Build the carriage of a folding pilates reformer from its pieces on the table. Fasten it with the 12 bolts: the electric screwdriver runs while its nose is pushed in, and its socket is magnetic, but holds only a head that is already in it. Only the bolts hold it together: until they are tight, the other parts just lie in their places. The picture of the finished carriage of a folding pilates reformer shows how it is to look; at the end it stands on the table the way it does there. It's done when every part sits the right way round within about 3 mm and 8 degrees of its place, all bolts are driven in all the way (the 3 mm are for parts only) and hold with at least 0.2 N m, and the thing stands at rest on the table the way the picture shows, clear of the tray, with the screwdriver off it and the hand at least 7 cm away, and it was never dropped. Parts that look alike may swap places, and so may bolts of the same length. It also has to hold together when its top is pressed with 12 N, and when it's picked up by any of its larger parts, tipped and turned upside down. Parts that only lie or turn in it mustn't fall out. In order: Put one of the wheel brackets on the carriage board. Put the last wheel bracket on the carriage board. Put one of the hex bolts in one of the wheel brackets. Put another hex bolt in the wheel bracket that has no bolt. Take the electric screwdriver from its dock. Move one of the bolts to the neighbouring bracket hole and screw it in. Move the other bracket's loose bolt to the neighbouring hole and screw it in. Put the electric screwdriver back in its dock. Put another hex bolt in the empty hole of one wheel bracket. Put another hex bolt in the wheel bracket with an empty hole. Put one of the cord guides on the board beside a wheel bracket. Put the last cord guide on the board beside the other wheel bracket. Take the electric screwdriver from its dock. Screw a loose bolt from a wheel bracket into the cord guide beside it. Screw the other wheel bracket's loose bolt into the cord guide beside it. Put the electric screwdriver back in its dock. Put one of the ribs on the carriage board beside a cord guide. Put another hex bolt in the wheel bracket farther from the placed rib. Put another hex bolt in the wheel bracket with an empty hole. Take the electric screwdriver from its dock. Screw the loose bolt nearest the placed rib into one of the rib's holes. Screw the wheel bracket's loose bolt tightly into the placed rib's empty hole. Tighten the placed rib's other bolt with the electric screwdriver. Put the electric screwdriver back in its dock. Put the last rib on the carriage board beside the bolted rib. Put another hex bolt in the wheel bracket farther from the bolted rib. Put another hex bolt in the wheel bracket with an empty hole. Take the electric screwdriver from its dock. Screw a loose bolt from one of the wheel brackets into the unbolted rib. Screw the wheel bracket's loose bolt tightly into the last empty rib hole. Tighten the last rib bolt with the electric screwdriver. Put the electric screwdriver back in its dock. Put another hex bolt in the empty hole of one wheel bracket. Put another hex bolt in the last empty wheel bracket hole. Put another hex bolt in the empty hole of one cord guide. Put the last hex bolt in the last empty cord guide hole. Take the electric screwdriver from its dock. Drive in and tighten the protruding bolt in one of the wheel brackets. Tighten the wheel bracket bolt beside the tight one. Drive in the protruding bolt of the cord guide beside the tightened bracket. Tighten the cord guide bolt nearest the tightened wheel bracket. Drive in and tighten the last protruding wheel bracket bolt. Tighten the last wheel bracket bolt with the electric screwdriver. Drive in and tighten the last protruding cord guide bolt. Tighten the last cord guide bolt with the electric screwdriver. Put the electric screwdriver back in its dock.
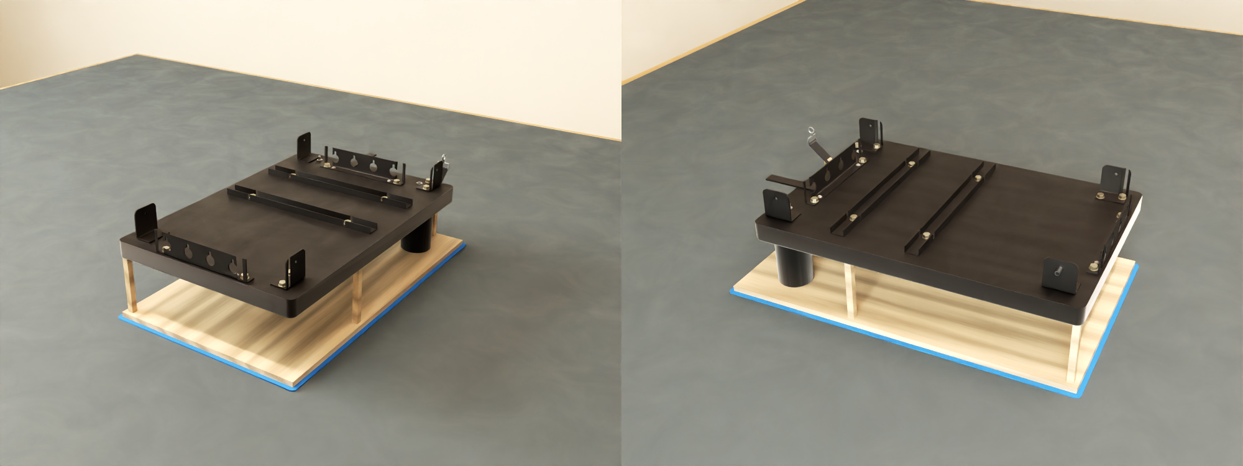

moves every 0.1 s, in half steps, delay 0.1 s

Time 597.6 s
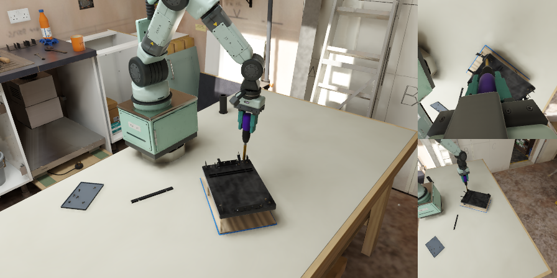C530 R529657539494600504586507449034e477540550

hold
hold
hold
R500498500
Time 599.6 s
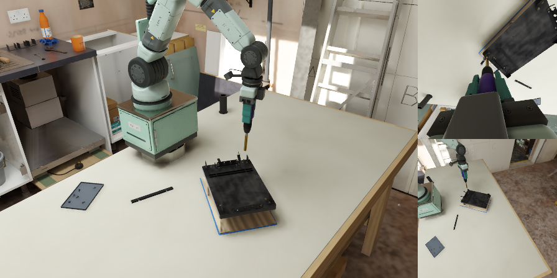C530 R529647538494600504452501412034e478535563

R500502500
hold
hold
hold
hold
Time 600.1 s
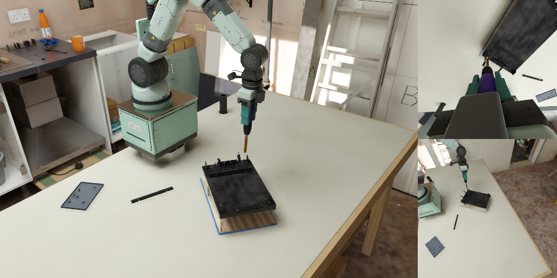C530 R529648538494600505445500417034e478536563

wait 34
R499500502497500501500
R493508512490500497500
R486516524482500492500
R482524531476498489500
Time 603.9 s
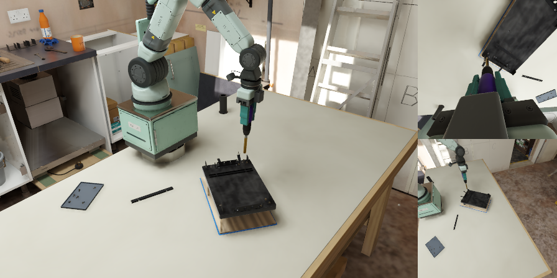C530 R528650540496600498444496417034e477534566

R483528530476498489500
R489526519486500492500
R496518507495500497500
R498510499
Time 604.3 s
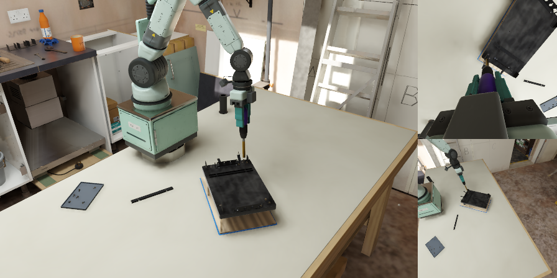C530 R526656545502599487445491417034e478533572

hold
hold
R502498501
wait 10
R500500500
hold
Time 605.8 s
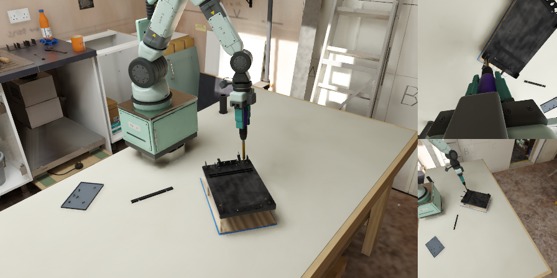C530 R526656545502599487445490417034e478533572

R498502499
hold
R500502500
hold
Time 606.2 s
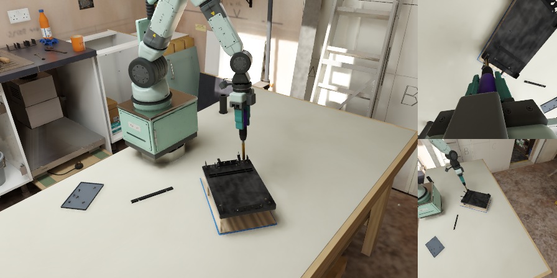C530 R526657544502599487445490417034e479534571

hold
hold
hold
hold
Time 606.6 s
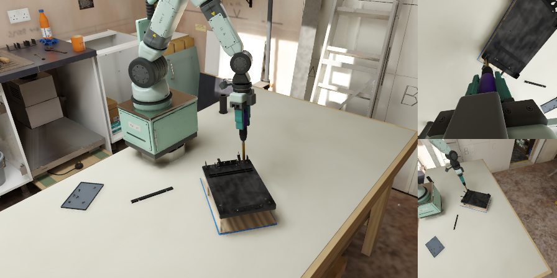C530 R526657544502599487445490417034e479534571

hold
hold
hold
R500500500
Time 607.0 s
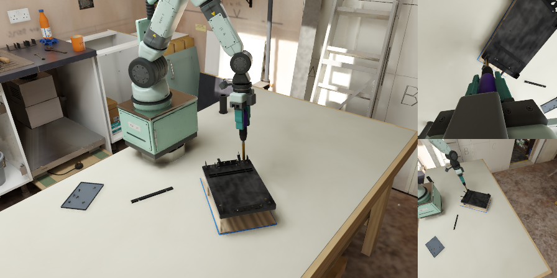C530 R526657544502599487445490417034e479534571

hold
hold
hold
hold
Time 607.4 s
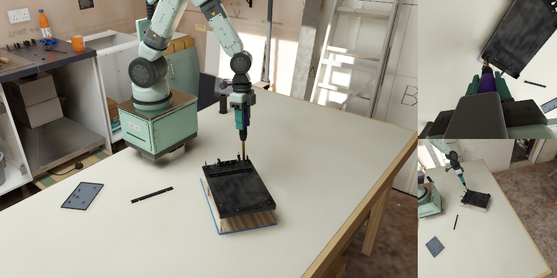C530 R526657544502599487445490417034e479534571

hold
hold
hold
hold
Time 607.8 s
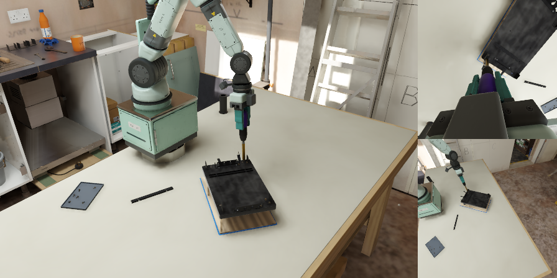C530 R526657544502599487445490417034e479534571

hold
hold
hold
hold
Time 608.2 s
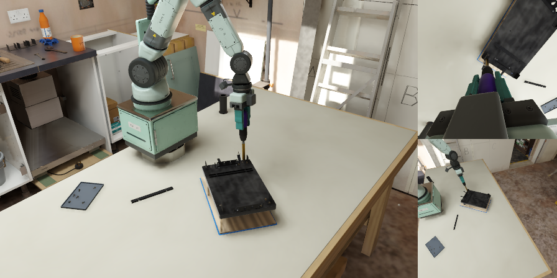C530 R526657544502599487445490417034e479534571

hold
hold
hold
hold
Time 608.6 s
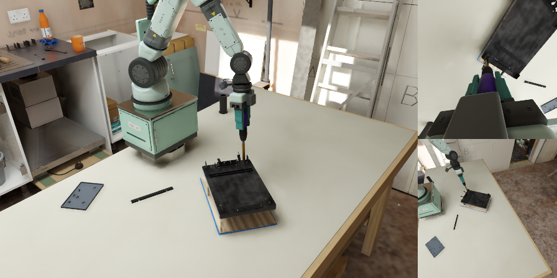C530 R526657544502599487445490417034e479534571

hold
hold
hold
hold
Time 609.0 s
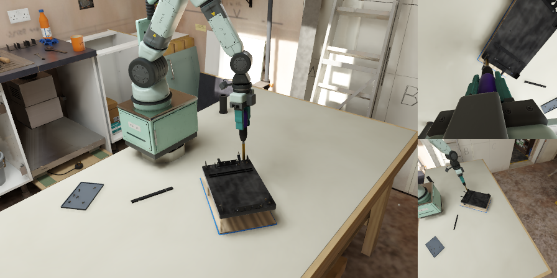C530 R526657544502599487445490417034e479534571

R500494500
R499492502
R499490502
R499488502
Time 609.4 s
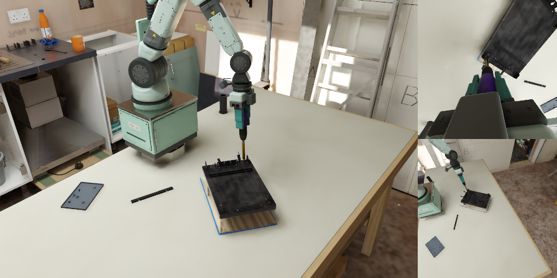C530 R525656545502599487445490417034e478533572

R498478499
R495462497503502499500
R496458484504508500500
R500466463507516499500
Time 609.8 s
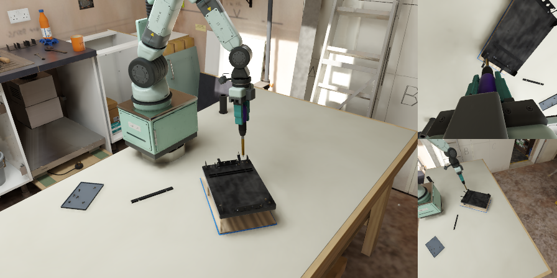C530 R525650543502599488443492418034e473531572

R505474443512524500500
R507480431513528501500
R509484427513528501500
R507492435509526500500
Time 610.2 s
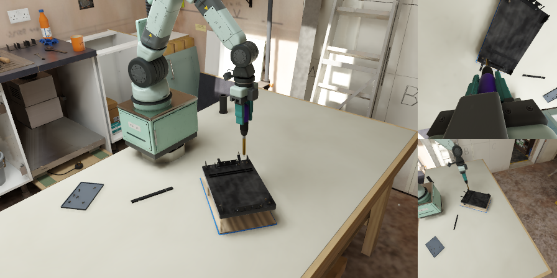C530 R526645530500600497429498430034e474533565

R503502451506518501500
R500516472502512501500
R500520488500506500500
hold
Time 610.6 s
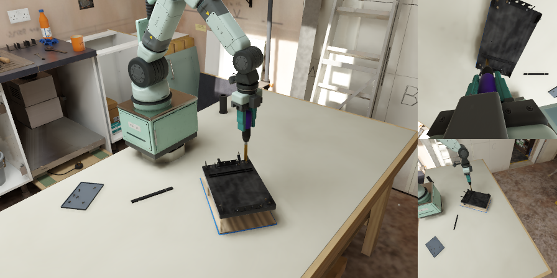C530 R527648523499600500422500437034e477536560

hold
hold
hold
hold
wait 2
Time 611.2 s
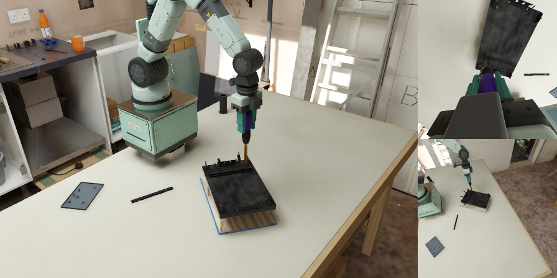C530 R527648523500600500422500437034e477536560

hold
hold
hold
hold
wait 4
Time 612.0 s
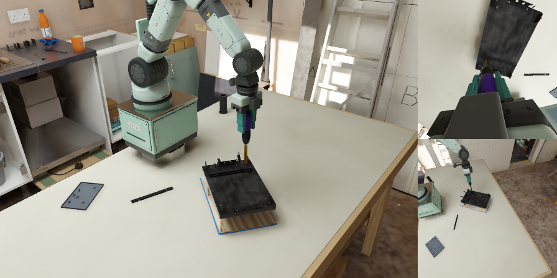C530 R527648523500600500422500437034e477536560

hold
hold
hold
hold
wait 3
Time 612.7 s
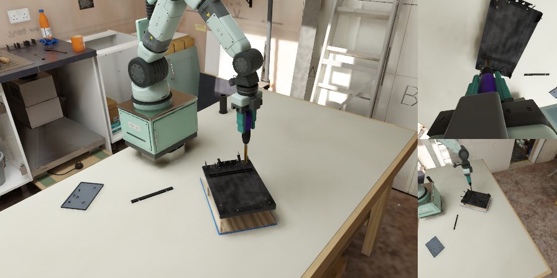C530 R527648523500600500422500437034e477536560

hold
hold
hold
hold
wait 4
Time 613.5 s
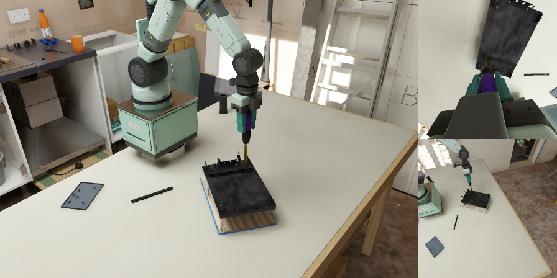C530 R527648523500600500422500437034e477536560

hold
hold
hold
hold
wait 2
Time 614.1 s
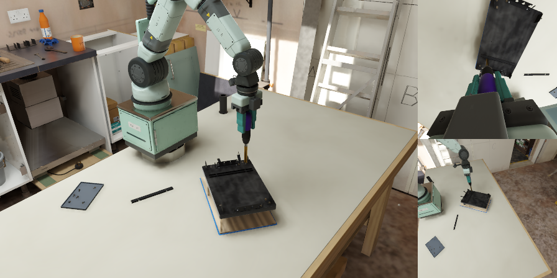C530 R527648523500600500422500437034e477536560

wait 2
R500504500
R500512500
R500520500
R502526501
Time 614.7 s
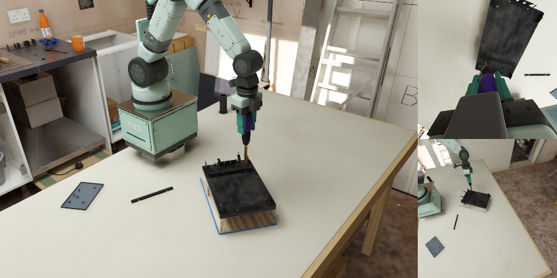C530 R527651523500600500422500437034e478537559

R502526501
R500518500
R500510500
R500506500
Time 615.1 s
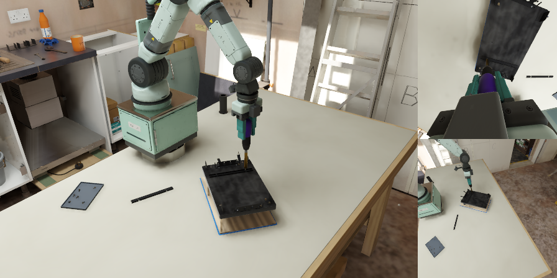C530 R527655523500600500422500437034e481539558

R500504500
hold
R500502500
hold
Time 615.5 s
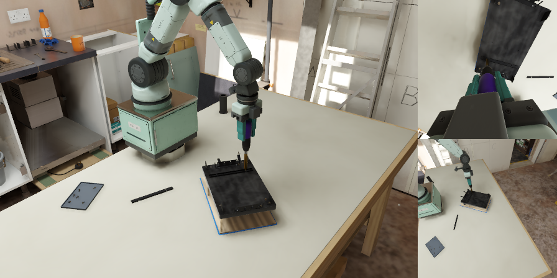C530 R527656523500600500422500437034e481539557

R500502500
hold
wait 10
R500500500
R500502500
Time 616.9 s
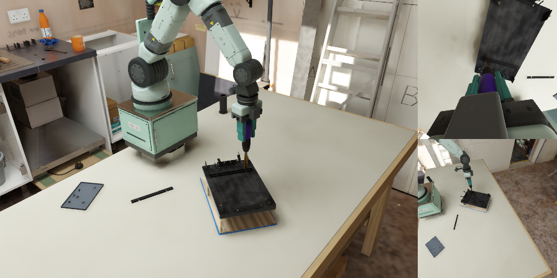C530 R527657523500600500422500437034e481539557

R500502500
R500502500
hold
hold
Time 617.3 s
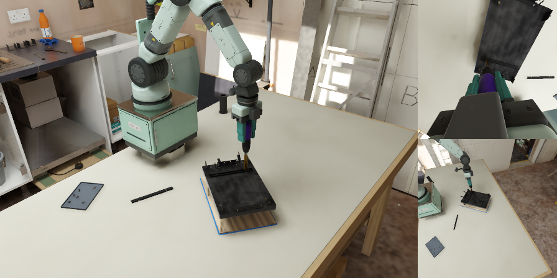C530 R527657523499600500422500437034e482540557

hold
hold
hold
R500500500
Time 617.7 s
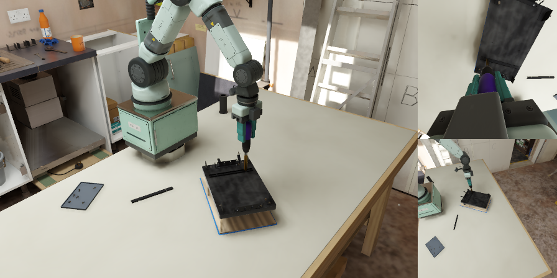C530 R527657523499600500422500437034e482540557

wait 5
R500504500
R500506500
R500508500
R500508500
R500508500
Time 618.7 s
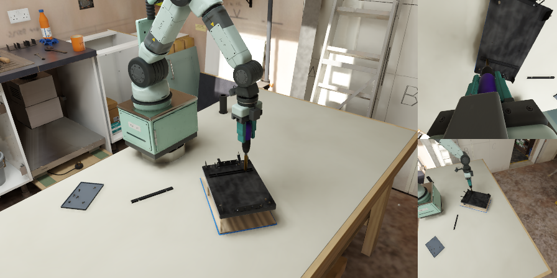C530 R527658523499600500422500437034e482540557

hold
hold
hold
hold
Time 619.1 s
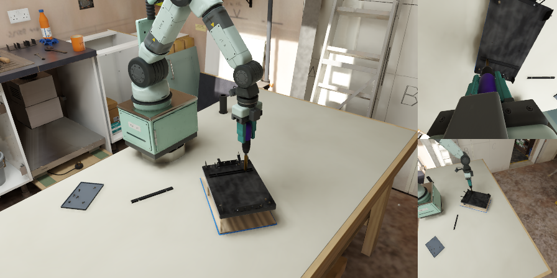C530 R527658523499600500422500437034e482540557

hold
hold
hold
hold
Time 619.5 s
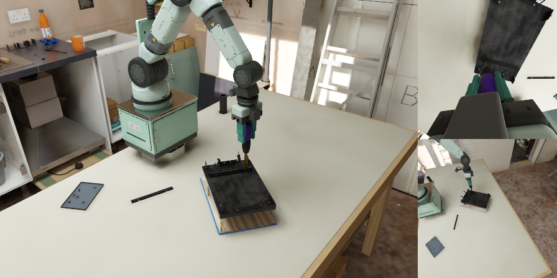C530 R527658523499600500422500437034e482540557

hold
R500506500
hold
R500502500
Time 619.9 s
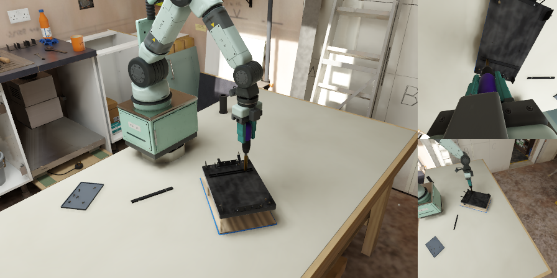C530 R527658523499600500422500437034e482540557

R500498500
hold
hold
hold
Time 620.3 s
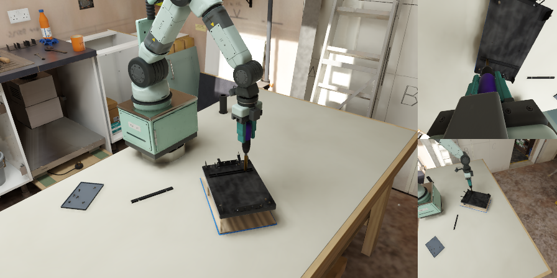C530 R527658523499600500422500437034e482540557

hold
hold
hold
hold
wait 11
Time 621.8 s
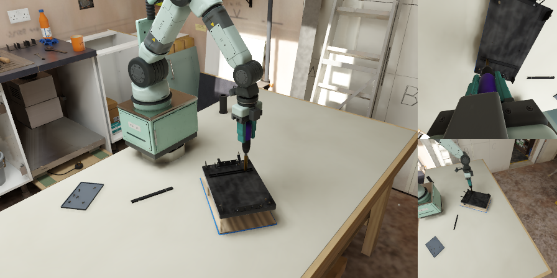C530 R527658523499600500422500437034e482540557

hold
hold
hold
hold
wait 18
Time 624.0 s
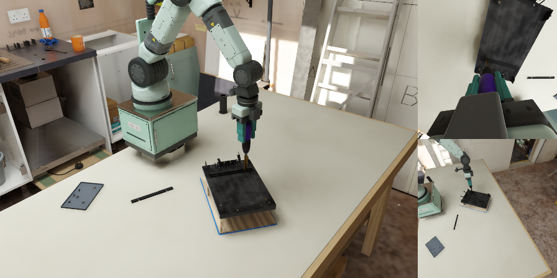C530 R527658523499600500422500437034e482540557

R500498500
R500492500
R500488500
R500484500
R501472498
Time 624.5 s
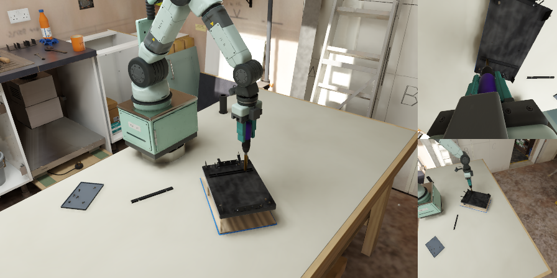C530 R527656523499600500422500437034e481539557

R502458497
R508452482
R516458463
R524468438
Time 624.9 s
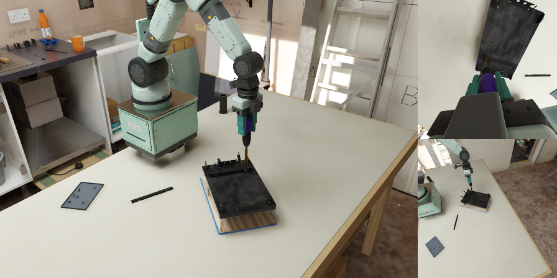C530 R528648521499600500422500437034e478537558

R531480417
R532486403
R531488398
R526488402
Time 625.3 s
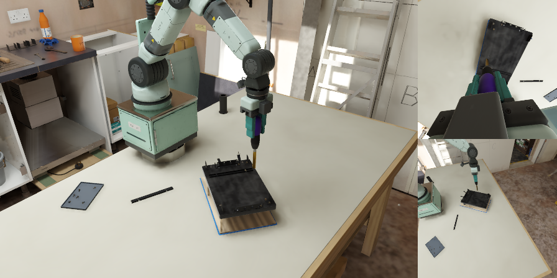C530 R534644503499600500422499437034e483545548

R522490409
R518500425
R512512438
R507524463
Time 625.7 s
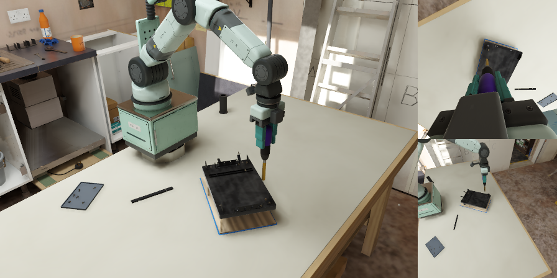C530 R539644484499600500422499437034e487554539

R502528480
R502520497
R500508500501500498500
hold
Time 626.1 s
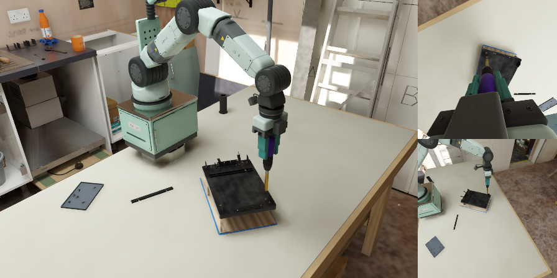C530 R539648482500600500422500438034e489557536

hold
hold
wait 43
R500500500
R496510500500500496500
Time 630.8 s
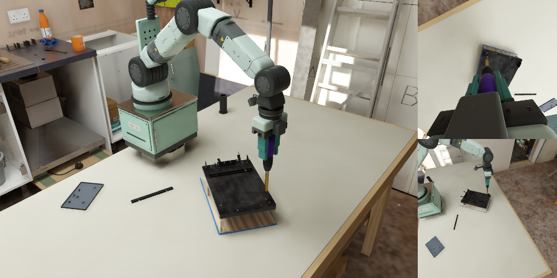C530 R539648482500600500422500438034e488557536

R489520499501500494500
R488526498500500491500
R492528498499500493500
R496524500500500496500
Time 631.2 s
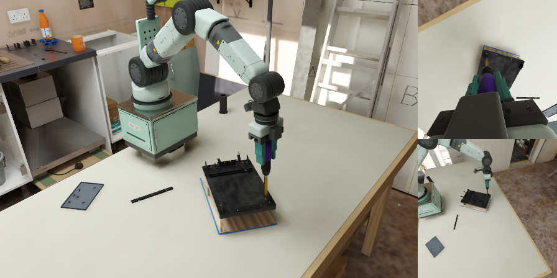C530 R537654481505600501422505437034e486557535

R498516499
R500506500
hold
hold
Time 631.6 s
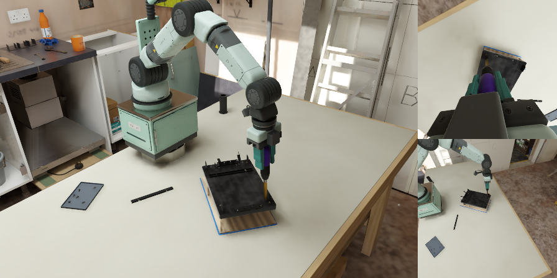C530 R537656482506600501422505437034e486557534

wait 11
R500500500
R500502500
R500502500
hold
R500500500
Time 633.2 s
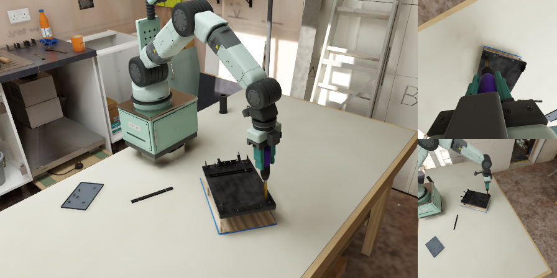C530 R537656481506600501422505437034e486558534

R500502500
hold
hold
hold
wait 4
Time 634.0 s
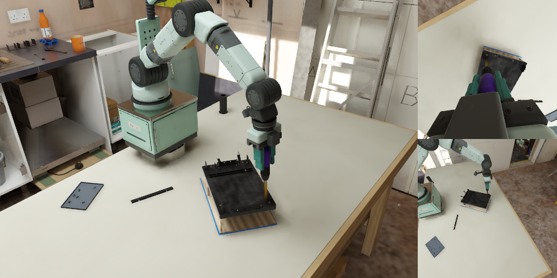C530 R537657481506600501422505437034e486558534

hold
R500500500500498500500
R500500500500486500500
R500500500498470499500
R500500500498462499500
